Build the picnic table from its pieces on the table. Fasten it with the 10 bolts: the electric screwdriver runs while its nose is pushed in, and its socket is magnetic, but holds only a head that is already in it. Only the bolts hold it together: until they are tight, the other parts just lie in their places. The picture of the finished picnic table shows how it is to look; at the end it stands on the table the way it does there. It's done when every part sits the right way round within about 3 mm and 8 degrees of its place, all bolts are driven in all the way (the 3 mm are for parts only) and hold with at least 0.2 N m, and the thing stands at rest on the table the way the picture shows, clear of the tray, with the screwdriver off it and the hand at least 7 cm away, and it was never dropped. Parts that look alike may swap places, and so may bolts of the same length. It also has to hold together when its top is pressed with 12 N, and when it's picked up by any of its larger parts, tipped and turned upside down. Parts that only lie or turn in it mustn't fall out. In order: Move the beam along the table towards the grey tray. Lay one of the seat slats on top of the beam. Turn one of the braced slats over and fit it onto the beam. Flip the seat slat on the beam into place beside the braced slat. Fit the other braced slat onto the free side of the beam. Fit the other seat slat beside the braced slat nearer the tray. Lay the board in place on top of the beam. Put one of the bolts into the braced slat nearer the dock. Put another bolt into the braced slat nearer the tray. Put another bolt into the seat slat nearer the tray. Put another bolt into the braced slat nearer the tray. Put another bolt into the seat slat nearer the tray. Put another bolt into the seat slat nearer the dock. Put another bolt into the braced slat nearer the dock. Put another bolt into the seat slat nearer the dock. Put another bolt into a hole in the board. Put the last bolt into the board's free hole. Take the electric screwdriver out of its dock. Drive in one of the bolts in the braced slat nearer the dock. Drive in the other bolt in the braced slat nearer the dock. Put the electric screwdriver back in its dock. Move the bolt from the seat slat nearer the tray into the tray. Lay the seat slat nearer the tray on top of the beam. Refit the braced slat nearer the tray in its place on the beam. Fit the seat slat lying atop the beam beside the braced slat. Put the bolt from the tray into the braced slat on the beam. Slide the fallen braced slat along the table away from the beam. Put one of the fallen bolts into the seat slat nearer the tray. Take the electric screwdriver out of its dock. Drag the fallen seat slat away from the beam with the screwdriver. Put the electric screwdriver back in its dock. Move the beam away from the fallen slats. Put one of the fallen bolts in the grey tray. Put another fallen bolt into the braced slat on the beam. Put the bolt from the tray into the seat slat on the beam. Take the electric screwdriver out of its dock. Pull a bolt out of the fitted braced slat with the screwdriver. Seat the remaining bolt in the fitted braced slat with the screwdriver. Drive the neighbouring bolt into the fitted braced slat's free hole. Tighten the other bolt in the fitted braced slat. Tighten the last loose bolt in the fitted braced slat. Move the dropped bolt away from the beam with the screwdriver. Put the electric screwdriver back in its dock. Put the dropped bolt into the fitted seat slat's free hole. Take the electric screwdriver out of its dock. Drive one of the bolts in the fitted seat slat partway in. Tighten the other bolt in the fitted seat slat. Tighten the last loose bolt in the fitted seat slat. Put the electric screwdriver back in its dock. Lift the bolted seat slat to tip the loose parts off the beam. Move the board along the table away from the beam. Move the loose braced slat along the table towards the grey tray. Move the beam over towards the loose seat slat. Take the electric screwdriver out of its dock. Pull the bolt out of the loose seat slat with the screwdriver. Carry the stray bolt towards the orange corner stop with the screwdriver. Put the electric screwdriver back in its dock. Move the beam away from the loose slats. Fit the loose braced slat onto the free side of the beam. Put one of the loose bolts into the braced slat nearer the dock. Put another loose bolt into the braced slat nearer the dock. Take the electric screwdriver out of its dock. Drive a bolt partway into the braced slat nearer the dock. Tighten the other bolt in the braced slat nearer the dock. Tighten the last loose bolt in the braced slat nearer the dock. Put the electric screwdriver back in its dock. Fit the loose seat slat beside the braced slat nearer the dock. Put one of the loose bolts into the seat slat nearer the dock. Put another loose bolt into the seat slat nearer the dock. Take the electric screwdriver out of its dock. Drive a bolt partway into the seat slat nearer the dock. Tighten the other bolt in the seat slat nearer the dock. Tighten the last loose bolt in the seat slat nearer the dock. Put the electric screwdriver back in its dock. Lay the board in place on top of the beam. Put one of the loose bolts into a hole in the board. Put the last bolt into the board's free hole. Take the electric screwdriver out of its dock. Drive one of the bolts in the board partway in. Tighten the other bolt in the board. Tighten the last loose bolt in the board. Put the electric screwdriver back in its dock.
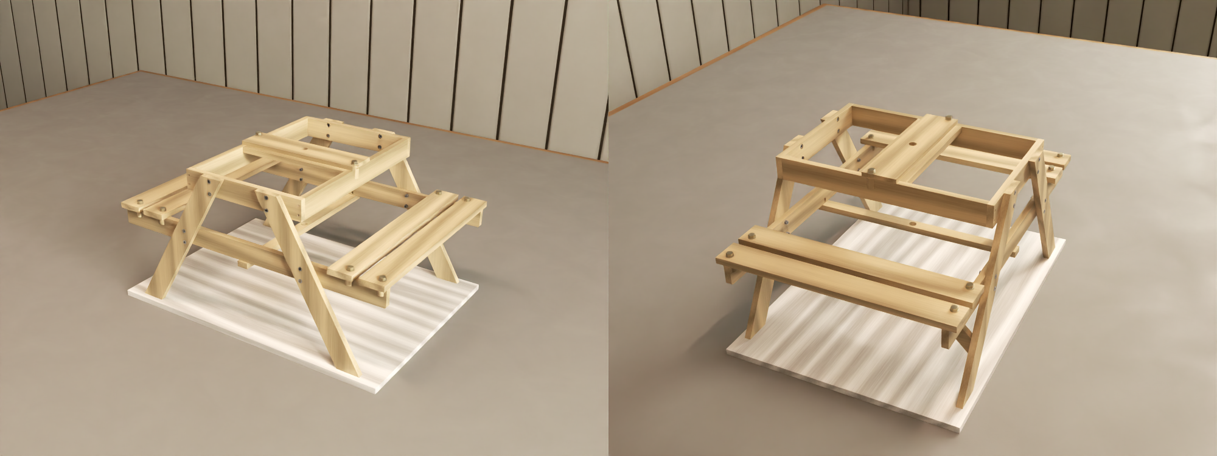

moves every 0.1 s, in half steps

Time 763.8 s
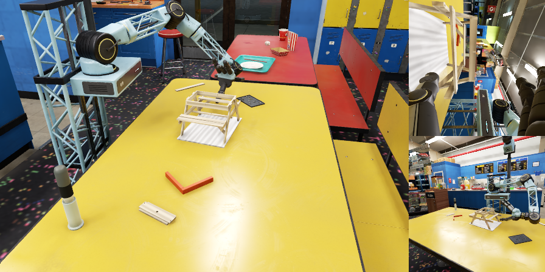C530 R516639640464496407502400504152t500412677i530615665m500590678r470623659e455564703

Rt500494498i500511491
Rt500497499
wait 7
Rt500501500m500499500
R497500505502498501500t500505500m500496500
R493502512506498501500t500508500m500492500
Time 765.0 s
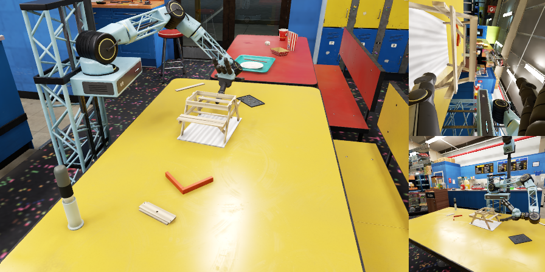C530 R516639640465496406502400503152t500409676i530625657m500589678r470624658e454563703

R487506525512494502500t500510500m500490500
R483510536520490501500t500510499m500490499
R476510549524488502500t500509499m500490499
R473512556528488503500t500507500m500490500
R472514557529486504500t500506500m500490500
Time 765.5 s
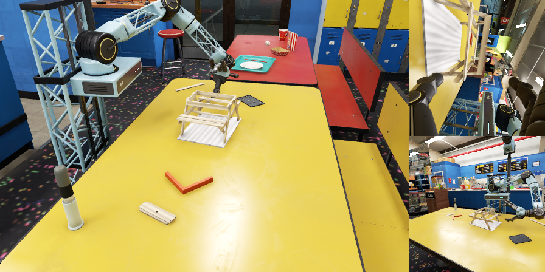C530 R511642651473512405505401486126t500423676i530625657m500572678r470624658e447553706

R472514557530486503500t500506500m500489500
R472514560530488503500t500507500m500489500
R474514561530488503500t500508500m500489500
R474514561530486503500t500508499m500489500
R472512560530486503500t500509500m500488500
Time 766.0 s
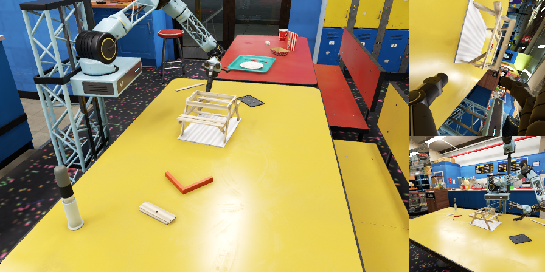C530 R505646665483535408511408463103t500431676i530625657m500558678r470624658e437538706

R472512557529488504500t500509499m500488496
R470514556529488504500t500509500m500488491
R473514556530486503500t500509500m500489487
R473514556530486503500t500509500m500490486e482446479
R474514557529486504500t500509500m500490491
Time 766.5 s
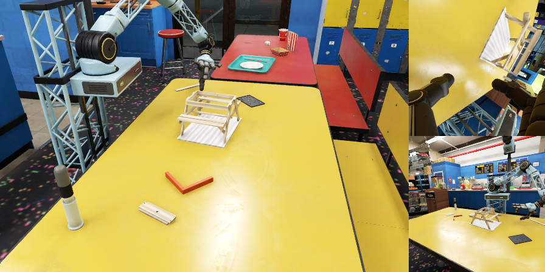C530 R496651683494560421521423440069t500445676i530625657m500536665r470624658e430524703

R476514557529488504500t500510495m500490495
R474514561532488504500t500511490m500491499
R473514558532486504500t500511485
R473514556530486503500t500511486
R473514556530488503500t500510491
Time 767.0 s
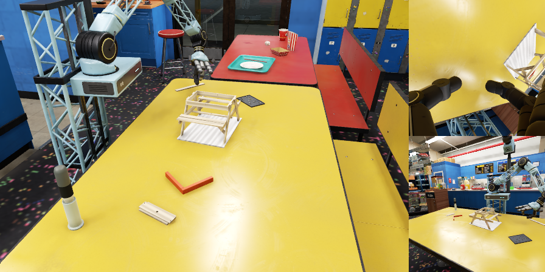C530 R489656699501580440533443425040t500462662i530625657m500525660r470624658e426513698

R471516555529488504500t500508496
R473516554529486504500t500506499
R473516554530486503500t500505501
R473516554532486504500t500504501
R473516554531486505500
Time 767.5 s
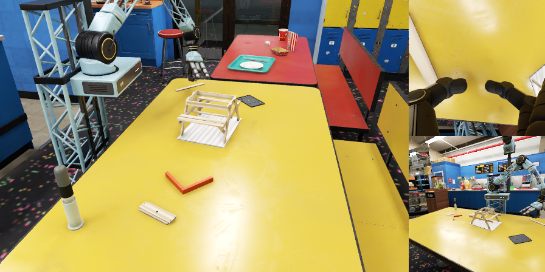C530 R483661713504592461543463418030t500471658i530625657m500525660r470624658e425506693

R475516555529488504500
R475516555530488503500
R474516552530488503500
R479518543526488503500
R484520534520490504500
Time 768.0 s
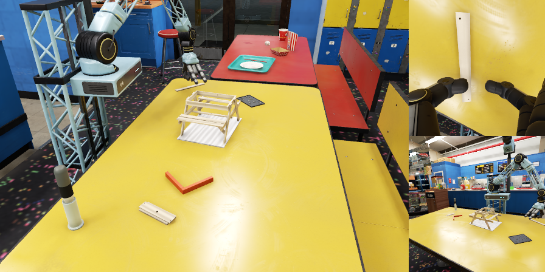C530 R475666730504599489555488418028t500473658i530625657m500525660r470624658e428502688

R490518519514494503500
R495514509508498502500
R496510503
hold
R501500498
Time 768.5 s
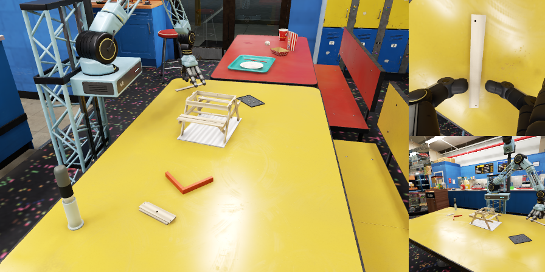C530 R474669733503600495558494419028t500473658i530625657m500525660r470624658e432503687

hold
hold
hold
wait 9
R500504500
R499514502
